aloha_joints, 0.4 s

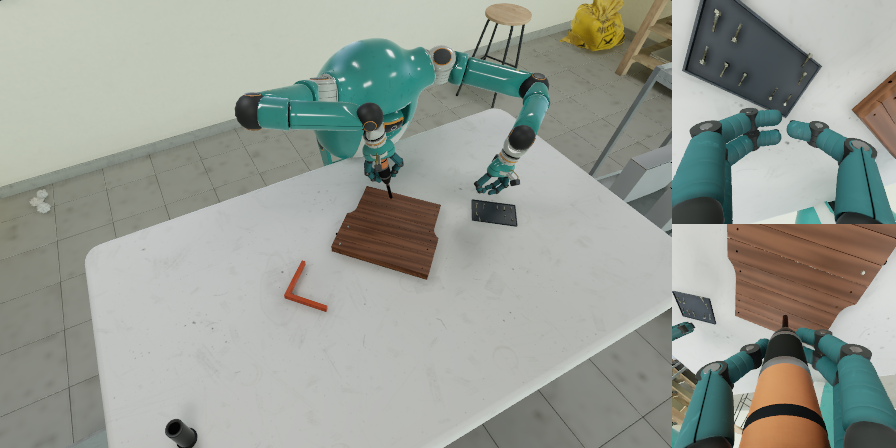R joints 139 89 -93 127 -60 72 0, 401 -164 213, 1 29 -96, -45 -85 -26, 26, tips 0 -22 145, 12 21 146, -12 20 146. L joints 93 68 -60 103 -83 86 -43, 499 181 67, -9 -17 -98, -14 -97 18, 4, tips 0 11 130, 12 -10 131, -12 -10 131. Torso joints 373. Base. Camera 1151 -687 1065, -58 27 -77, 44 90 -1
[1.626, 1.184, -1.044, 1.797, -1.452, 1.508, -0.745, 0.03, 0.000, 0.011, 0.130, 0.012, -0.010, 0.131, -0.012, -0.010, 0.131, 2.426, 1.555, -1.619, 2.214, -1.040, 1.251, 0.002, 0.20, 0.000, -0.022, 0.145, 0.012, 0.021, 0.146, -0.012, 0.020, 0.146, 0.373, 0.000, 0.000, 0.000]

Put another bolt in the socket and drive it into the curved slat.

[1.703, 1.064, -1.219, 1.610, -1.597, 1.646, -0.584, 0.04, 0.000, 0.011, 0.130, 0.012, -0.010, 0.131, -0.012, -0.010, 0.131, 2.487, 1.662, -1.702, 2.294, -1.144, 1.452, 0.036, 0.08, 0.000, -0.006, 0.139, 0.012, 0.008, 0.141, -0.012, 0.009, 0.142, 0.372, 0.000, 0.000, 0.000]
